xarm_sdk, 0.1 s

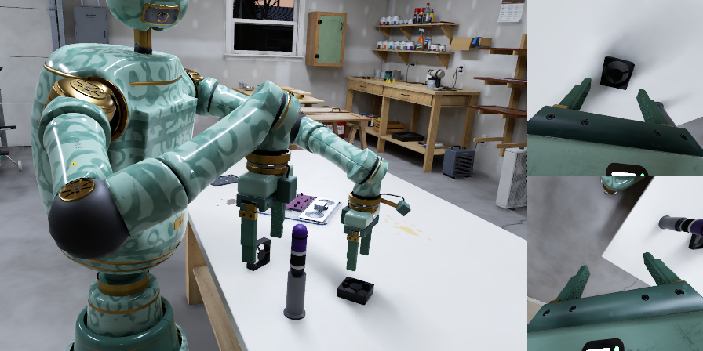R 412 -276 251, -1 0 -100, 22 98 0, 96. L 574 37 94, 0 0 -100, -31 -95 0, 82. Base. Camera 537 -923 557, -19 94 -28, 98 21 4
right.set_servo_cartesian([411.8, -276.0, 251.4, -179.8, -0.3, 167.4])
right.set_gripper_position(744)
left.set_servo_cartesian([573.7, 36.9, 94.5, 180.0, -0.1, -17.9])
left.set_gripper_position(635)
base.move(0.0, 0.0, 0.0)

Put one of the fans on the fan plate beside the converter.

right.set_servo_cartesian([411.6, -275.8, 251.5, -179.8, -0.3, 167.4])
left.set_servo_cartesian([573.8, 35.8, 90.9, 180.0, -0.1, -17.9])
